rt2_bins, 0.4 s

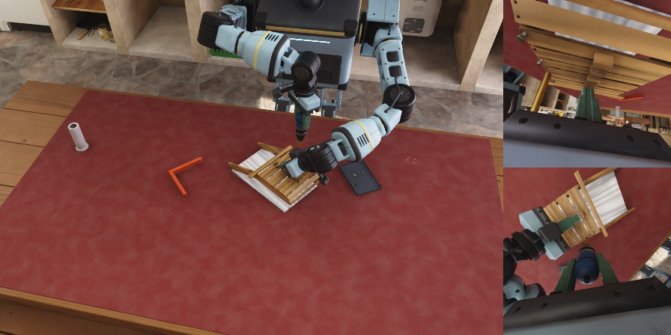R 466 39 256, 1 0 -100, -77 -64 -1, 36. L 529 -1 110, -41 -60 -69, 83 -56 0, 0. Base. Camera 1561 153 1241, -65 -17 -74, -22 97 -3

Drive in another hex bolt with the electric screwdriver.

0 128 128 127 128 128 128 194 128 128 128 128 128 128 255 128 128 128
